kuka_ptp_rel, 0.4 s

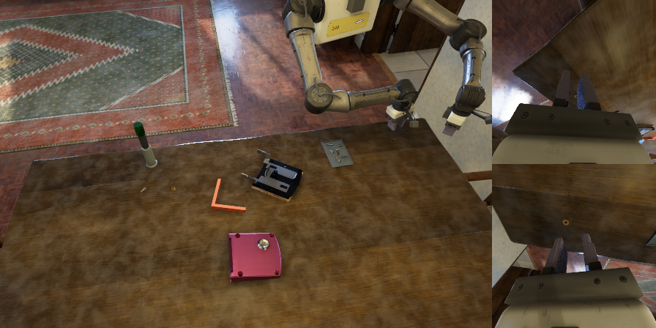R joints 57 14 -74 93 59 -90 -108, 490 23 119, 3 13 -99, -1 -99 -13, 28. L joints 74 29 -88 74 77 -81 -105, 617 183 131, 1 2 -100, 49 -87 -1, 16. Torso joints 600. Base. Camera 1162 -950 1095, -58 25 -77, 41 91 -1

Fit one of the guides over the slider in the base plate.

R: PTP_REL {A1 -1.16, A2 -7.86, A3 -5.01, A4 -11.22, A5 -3.27, A6 0.18, A7 -0.71}
L: PTP_REL {A1 0.00, A2 0.00, A3 0.00, A4 -0.08, A5 0.02, A6 0.03, A7 -0.08}
